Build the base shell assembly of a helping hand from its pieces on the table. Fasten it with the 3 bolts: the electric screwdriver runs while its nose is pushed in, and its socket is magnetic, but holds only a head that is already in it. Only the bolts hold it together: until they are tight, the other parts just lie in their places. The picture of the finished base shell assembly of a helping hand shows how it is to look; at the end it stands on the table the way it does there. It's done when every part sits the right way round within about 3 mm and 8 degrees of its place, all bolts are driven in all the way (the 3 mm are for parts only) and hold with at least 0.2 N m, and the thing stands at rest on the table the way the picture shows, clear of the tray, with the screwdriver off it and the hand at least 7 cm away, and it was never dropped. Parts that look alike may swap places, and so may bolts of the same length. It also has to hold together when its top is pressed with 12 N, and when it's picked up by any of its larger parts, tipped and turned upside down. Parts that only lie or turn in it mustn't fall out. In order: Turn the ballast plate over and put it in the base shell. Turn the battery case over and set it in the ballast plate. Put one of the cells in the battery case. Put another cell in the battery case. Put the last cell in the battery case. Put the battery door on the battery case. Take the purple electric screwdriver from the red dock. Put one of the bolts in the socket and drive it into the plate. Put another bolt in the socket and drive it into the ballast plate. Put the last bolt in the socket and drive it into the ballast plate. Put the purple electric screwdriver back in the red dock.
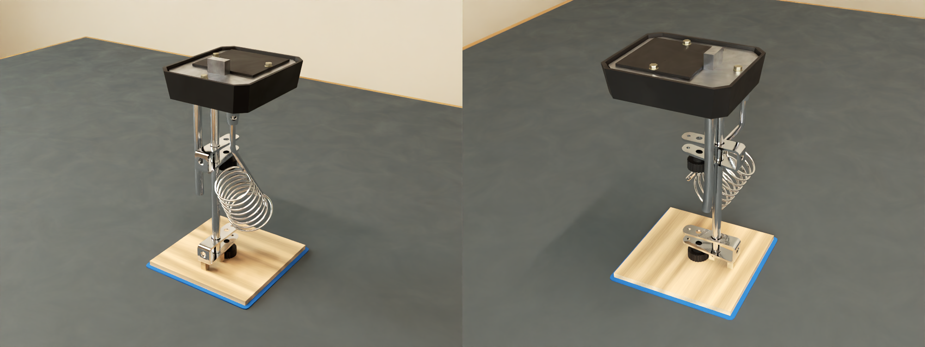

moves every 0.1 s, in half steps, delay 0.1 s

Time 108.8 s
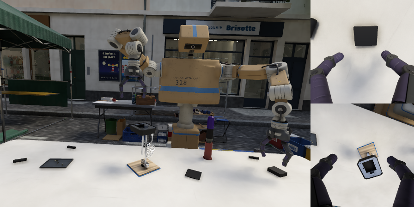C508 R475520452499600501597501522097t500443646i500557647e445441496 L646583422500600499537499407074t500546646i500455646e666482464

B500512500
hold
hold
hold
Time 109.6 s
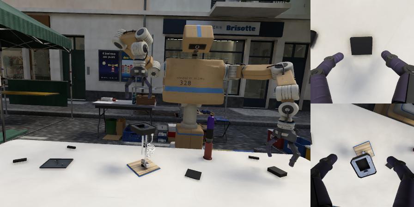C508 R479520452499600501597501522097t500443646i500557647e448441495 L651583422500600499537499407074t500546646i500455646e669482464

hold
hold
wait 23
L500502502
L499512504
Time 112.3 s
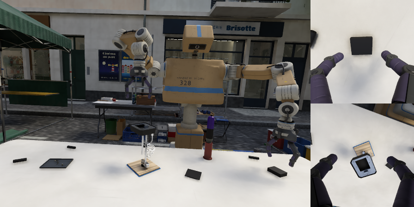C508 R479520452499600501597501522097t500443646i500557647e448441495 L651583422500600499537499407074t500546646i500455646e669482464

L497526505
L497538505
L497544505
L499542504
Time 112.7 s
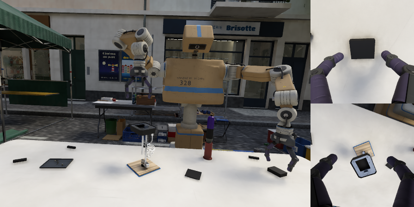C508 R479520452499600501597501522097t500443646i500557647e448441495 L650590423500600499537499407074t500546646i500455646e667486463

L499532504498502499500
L499518504
L499508502
hold
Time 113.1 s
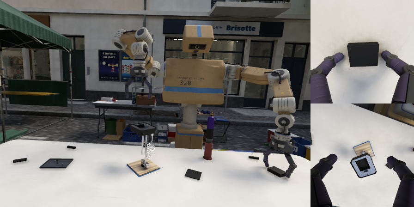C508 R479520452499600501597501522097t500443646i500557647e448441495 L650597423501600499536498407074t500546646i500455646e665491463

L500498502
Lt500496500i500505500
Lt500488500i500512500
Li500512500
Lt500488500i500512500
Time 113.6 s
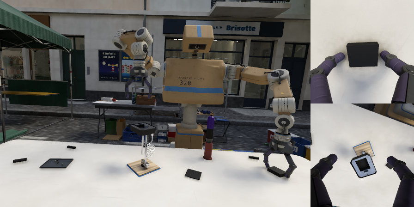C508 R479520452499600501597501522097t500443646i500557647e448441495 L650597423501600498536498407065t500541646i500459646e665492463

Lt500497499i500506499
Lt500492498i500514497
Lt500486496i500523494
Lt500484496i500523494
Lt500483496i500524494
hold
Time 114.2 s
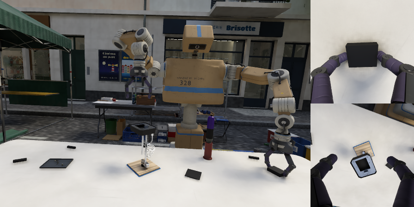C508 R479520452499600501597501522097t500443646i500557647e448441495 L650597423501600498536498407052t500535646i500466646e665492463

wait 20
Rt500504500i500495500
R510496499500506494500t500511500i500488500e504496499 L500488502
R520494497501512487500i500488500 L500476502
R533492492501522479500t500508500i500488500e496504501 L495462503501498504500
R547492488502530468500t500505500i500495500 L485450506502494510500
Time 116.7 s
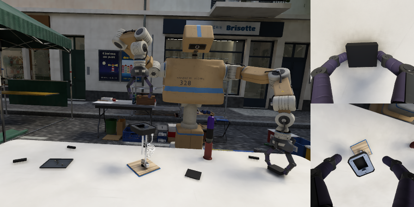C508 R482520451506600501599494516077t500453646i500546647e448440496 L650594423500600498536498407052t500535646i500466646e665490463

R556492486507536461500t500504500i500495500 L472440505503490518500
R562494484509542456500t500505500i500496500 L458432505502486524500
R565494481513542455500t500500501i500490499 L446430506504482532500
R567492481515540455500t500512499i500475496 L438430508508478539500
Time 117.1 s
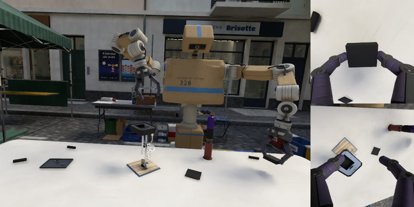C508 R496519448534594501593466486065t500458646i500540647e443446496 L642581423485599499544505410052t500535646i500466646e672483465

R569490480519540454500t500523495i500465490 L434428507508476541500
R569490480523538453500t500501499i500507501 L430426508511478543500
R567492481525536452500t500492501 L430430510513480542500
R569492480527534452500 L430432510513480542500
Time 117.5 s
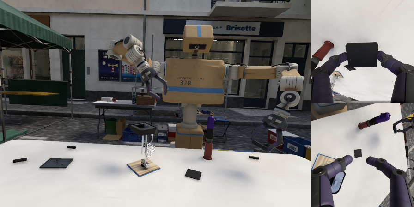C508 R512517443564577501569444455036t500469645i500522644e439457494 L626565425457590500554526420052t500535646i500466646e679481470

R569492480529530453500 L432432509515480544500e516508513
R571494480533528452500 L432432509517480543500
R571494480537526451500 L430432508519482543500
R569496480537522451500 L428432508519484543500
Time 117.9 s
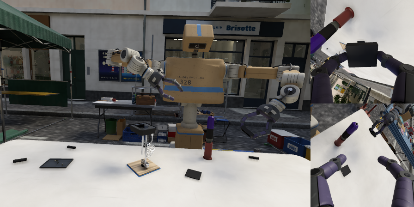C508 R528515438586552501536441428061t500461646i500539647e438468491 L611551426432573501553551432052t500535646i500466646e683482473

R571494480539520451500 L428430508520486545500
R572494482541516450500 L430430508522486544500
R566494483538512455500 L428430510524488544500
R558496485533508461500 L428432510523490542500
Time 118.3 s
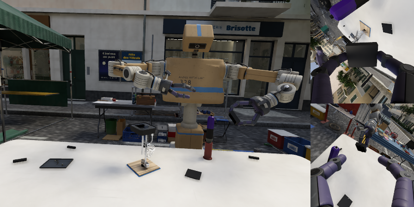C508 R544513433598520500508458410062t500460646i500539647e442484485 L594536428413548502540575448052t500535646i500466646e684489475

R545496491527506468500 L426432509524490544500
R531498494517504477500 L425432507524492544500
R516498498507502488500 L432438507523494540500
R506498500503502495500 L438446510519496534500
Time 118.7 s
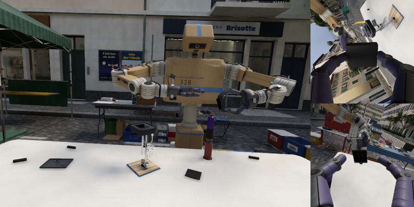C508 R552512431600500499499474404062t500460646i500539647e448497482 L578521429402519503517592464052t500535646i500466646e681498475

L454458508515498527500e475532492
Re501498496 L468470504511498518500
L484482502505498511500
hold
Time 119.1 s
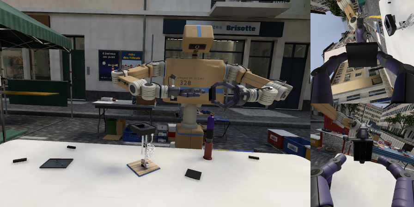C508 R553512431600499498498474403062t500460646i500539647e449498482 L569513430400502502502597475052t500535646i500466646e676505474

L501498504
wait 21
Lt500484497
hold
hold
hold
hold
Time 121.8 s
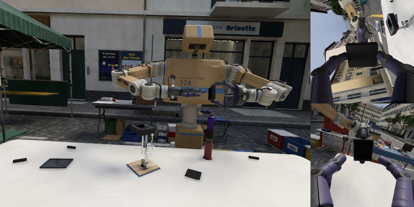C508 R553512431600499498498474403062t500460646i500539647e448497482 L569512430400501502500597475052t500535646i500466646e676506474

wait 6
R503496503
R511496503
R523496500
R531496500
R535494499
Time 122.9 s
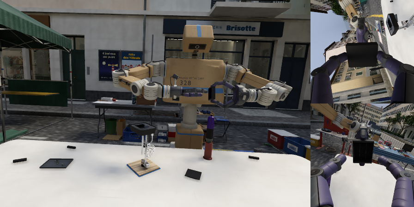C508 R556512430600499498498474403062t500461646i500539647e450498480 L569512430400501502500597475052t500535646i500466646e676506474

R533494500
R527496501
R517498502498500500500
R509498504
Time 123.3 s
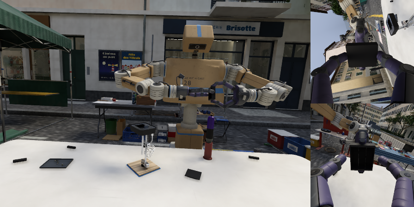C508 R563511430600499498498474403062t500460646i500539647e454499477 L569512430400501502500597475052t500535646i500466646e676506474

hold
hold
Rt500504500i500496500
R500498502t500512500i500488500
Rt500512500i500488500
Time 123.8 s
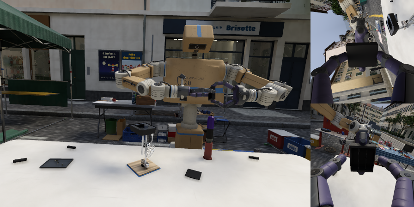C508 R563511430600499498498474404061t500461646i500538647e455499477 L569512430400501502500597475052t500535646i500466646e676506474

Rt500507500i500492500
Rt500504499i500493499
Rt500512496i500482495
Rt500519493i500472490
Rt500519494i500472490
Rt500521493i500470489
hold
Rt500520494
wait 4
Lt500486497i500521495
Lt500494499i500509499
Lt500501500i500499500
Lt500503500i500497500
Lt500504500i500496500
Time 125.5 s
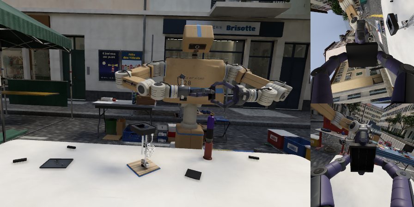C508 R563512430600499498498474404041t500471646i500529646e455499477 L569512430400501502500597475055t500536646i500465646e676506474

Lt500511500i500489500
hold
Lt500507500i500493500
Lt500502500
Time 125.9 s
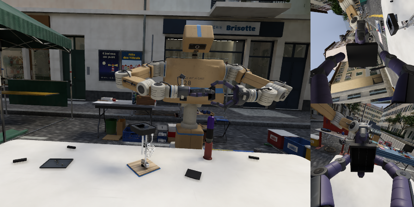C508 R563512430600499498498474404041t500471646i500529646e455499477 L569512430400501502500597475072t500545646i500456647e676506474

hold
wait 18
R497496503 L509498502
R495496503 L521498503
R488498503 L540496504501500496500
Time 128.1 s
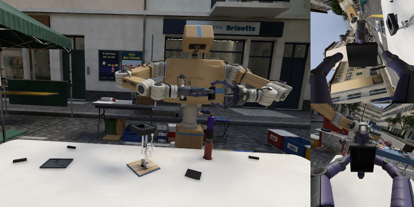C508 R563512430600499498498474404041t500471646i500529646e455499477 L570513430400501502500597475076t500547646i500454646e677506475

R482500503497500503500 L560498507499500490500
R474502503488500509500 L575498510499502480500
R466504503480498518500 L586498513500502467500
R455508501472496526500 L589500518499502455500
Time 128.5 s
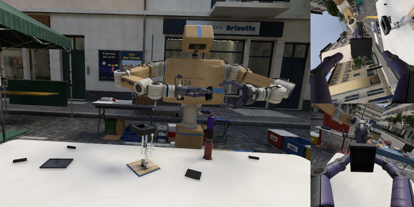C508 R559512430600502498499470405041t500471646i500529646e452497478 L582513431400509502508596474076t500547646i500454646e685501479

R446512499461492533500 L590502522499500447500
R442512500456490536500e484428502 L587502525498502443500
R440512501455486541500 L585500526499502438500
R440514499457484540500 L583500526498502436500
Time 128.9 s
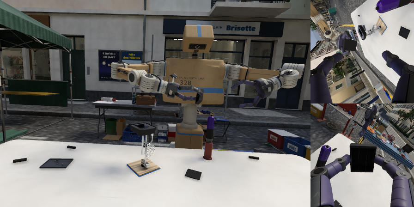C508 R548516429597524499513446417041t500471646i500529646e447485480 L602515435410544501542587474077t500547646i500454646e694484484

R442516498457480540500 L585500526498502436500
R442514498459476541500 L583500526498502436500e482420492
R442516498459474543500 L583502526500502436500e476412496
R442516498461470543500e522434496 L587502527500500436500e470410497
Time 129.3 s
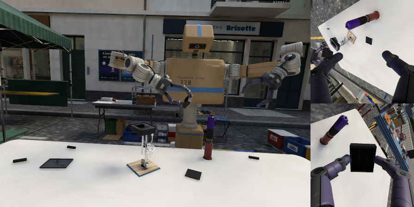C508 R533521428584555500546430446041t500471646i500529646e446468482 L624516441443582501579555472077t500547646i500454646e693464485

R442514500465468540500 L585502526498500436500e468414498
R445516502467466541500 L579504525497502441500
R445518502469462541500 L570504523499502447500
R444518500472460542500e536464487 L556504517500500459500e462440504
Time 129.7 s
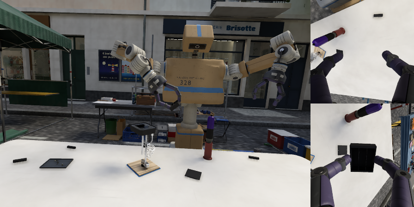C508 R521525428567575500572436475041t500471646i500529646e450458482 L640517445478598500594521472077t500547646i500454646e689452486

R442518498474458542500i500470489e535474485 L540500510498500469500e468452502
R446518499479456540500e539480482 L520498507499500482500
R446518499482454542500e540486477 L507498504
R447518501484454541500
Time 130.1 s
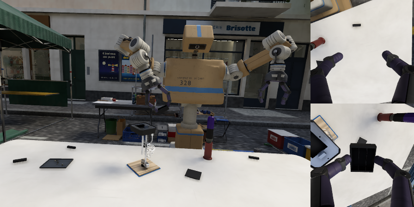C508 R507530427542591500590458511041t500471646i500529646e456451480 L650518447501600499596499472077t500547646i500454646e684443488

R447518501488452540500e540492477
R449518501491454539500e537504476
R455518501494460534500
R466514503497468528500
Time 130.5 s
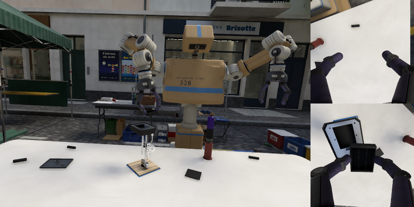C508 R495535427514599501588487546041t500471646i500529646e462450476 L650518447502600500596498472077t500547646i500454646e684443487

R476508502499478519500
R486502502499488511500
R494500501499496504500
hold
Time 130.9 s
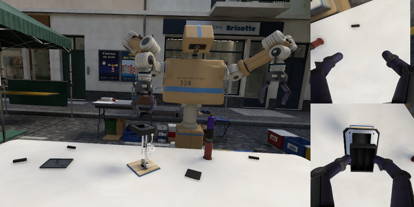C508 R488537426499600500579501561041t500471646i500529646e466449475 L650518447502600500596498472077t500547646i500454646e684443487

R501498504
hold
hold
hold
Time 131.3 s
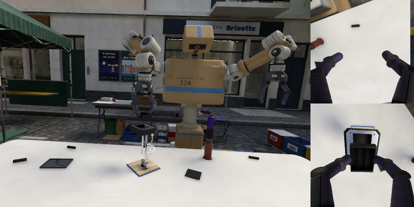C508 R488537426499600500579501561041t500471646i500529646e467449475 L650518447501600500596498472077t500547646i500454646e684443487

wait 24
R499502504501500504500
R497506505502500508500
R496514507502500514500
R492522510503502520500
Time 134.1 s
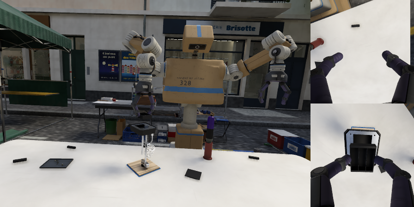C508 R488538427496600501579503561041t500471646i500529646e468449474 L650518447502600500596498472077t500547646i500454646e684443487

R495526512503502520500
R496526509502500516500
R496520507502500510500
R495514505
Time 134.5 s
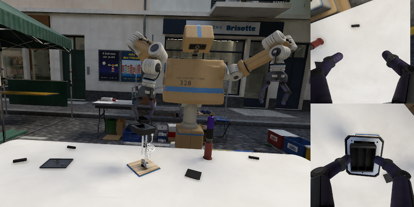C508 R487544428482598503578512561041t500471646i500529646e474451470 L650518447502600500596498472077t500547646i500454646e684443487

R499506502500500502500
R499502502
hold
hold
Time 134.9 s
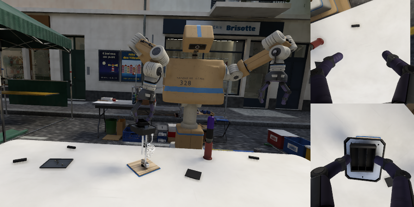C508 R486546428480598504578513561041t500471646i500529646e476453469 L650518447502600500596498472077t500547646i500454646e684443487

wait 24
R499500504
R499504504498500500500
R500506502
R500504502
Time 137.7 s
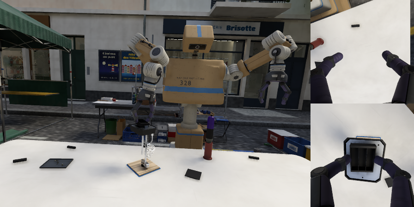C508 R486547428480598504578514561041t500471646i500529646e475453469 L650518447501600500596498472077t500547646i500454646e684443487

R501502504
R501500506
R504498507
R503498505500500498500
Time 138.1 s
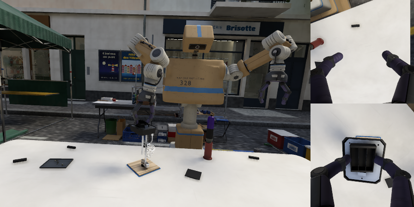C508 R486548429480598504578514561041t500471646i500529646e475453469 L650518447501600500596498472077t500547646i500454646e684443487

R501498504501502496500
R501498504504502493500
R500500502508500490500
R498500500508500490500
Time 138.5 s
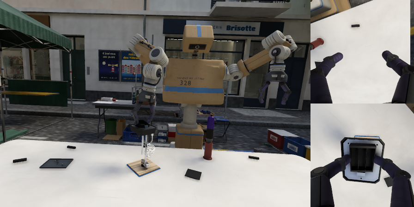C508 R487548429483598505579511560041t500471646i500529646e475454469 L650518447502600500596498472077t500547646i500454646e684443487

R499500502510500489500
R499500502510500489500
R500500500
R500498500500500498500
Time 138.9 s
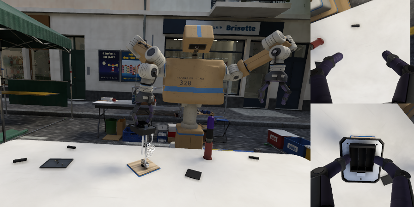C508 R486549428490599511579501561041t500471646i500529646e474456468 L650518447502600500596498472077t500547646i500454646e684443487

R502498501
R502498501
R500500502498500499500
R500502502495500497500
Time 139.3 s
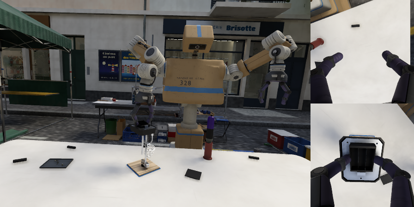C508 R487549428491599511579500561041t500471646i500529646e475456468 L650518447501600500596498472077t500547646i500454646e684443487

R499502504495500495500
R497502505492500494500
R497502505490500494500
R498502507490500492500e464512511
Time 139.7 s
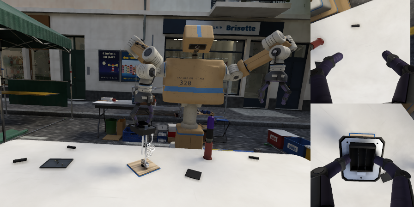C508 R487549428494600507579500561041t500470646i500528646e470456470 L650518447501600500596498472077t500547646i500454646e684443487

R496502507492500492500
R495502505492500494500
R497500505493500496500
R499500504
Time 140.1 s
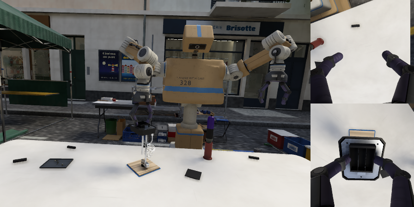C508 R486549428499600501579500561041t500470646i500528646e463457473 L650518447501600500596498472077t500547646i500454646e684443487

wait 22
Ri500472490
hold
hold
hold
hold
hold
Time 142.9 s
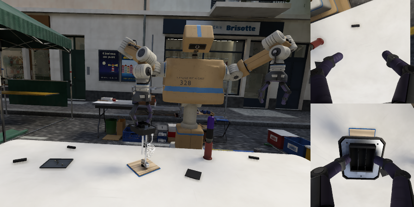C508 R486549428500600499579500561041t500470646i500528646e461457474 L650518447502600500596498472077t500547646i500454646e684443487

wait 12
R499496502
R500490502500502502500
R502480501503502503500
R504468499506500507500
R505458495509498510500
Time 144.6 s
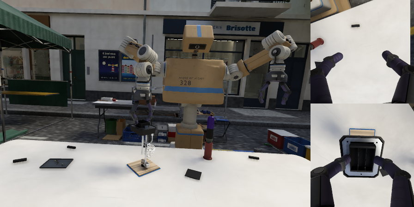C508 R487546428499600501580501560041t500470646i500528646e462456473 L650518447502600500596498472077t500547646i500454646e684443487

R506458492509500512500
R508464492509500512500
R505476497506500509500
hold
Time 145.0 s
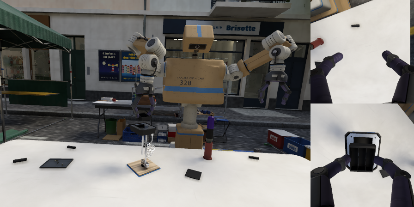C508 R488539426490599508579503561041t500470646i500528646e473451470 L650518447502600500596498472077t500547646i500454646e684443487

hold
hold
hold
hold
hold
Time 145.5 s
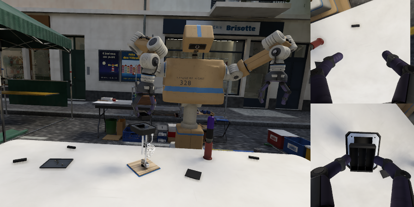C508 R488538426489599508579503561041t500470646i500528646e475451470 L650518447501600500596498472077t500547646i500454646e684443487

hold
hold
hold
hold
hold
hold
hold
hold
hold
hold
hold
hold
hold
Rt500521493
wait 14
Ri500472491
hold
R499500504
R498504507497500505500t500521493i500471490
R496512509496498507500
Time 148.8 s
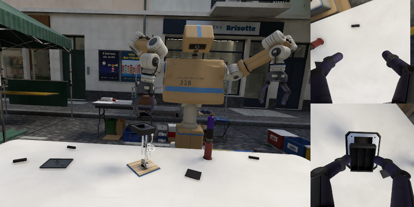C508 R488538426489599508579504561041t500471646i500529646e475451470 L650518447501600500596498472077t500547646i500454646e684443487

R495518512494498508500
R493524512494498508500
R495524512494500508500
R496520509496500507500
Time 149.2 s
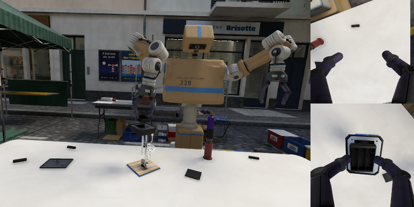C508 R487542428483599504578511561041t500471646i500529646e474452470 L650518447501600500596498472077t500547646i500454646e684443487

R498514507
R499508504
hold
hold
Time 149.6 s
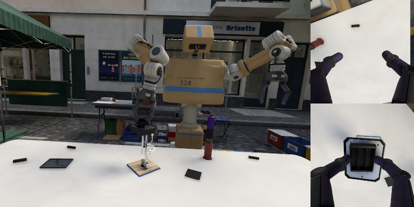C508 R486546429480598502578514561041t500471646i500529646e473454469 L650518447501600500596498472077t500547646i500454646e684443487

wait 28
R499500502498500500500
R500504500
R500506502
R499506502
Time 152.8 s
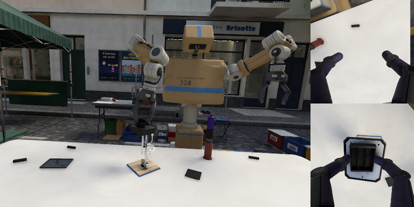C508 R486547428480598501578515561041t500471646i500529646e473454469 L650518447501600500596498472077t500547646i500454646e684443487

R499502504
R503498505
R505498505
R503498505
